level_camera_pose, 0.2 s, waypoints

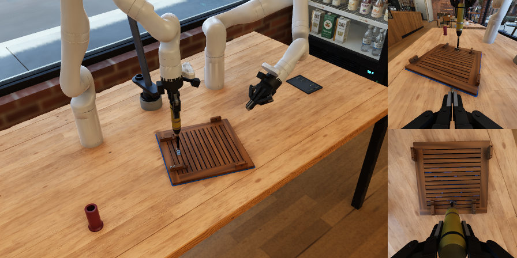R -99 802 1168, 1 100 -1, 24 -1 -97, 33. L 199 913 1352, -69 52 -51, -61 -4 79, 2. Camera 1770, -2 61 80, 100 4 0
R475701542501600499524499403033 L550728588431552449439496579002

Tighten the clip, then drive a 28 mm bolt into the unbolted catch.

R475700542502600499524499403023 L548727586431550448439497579000
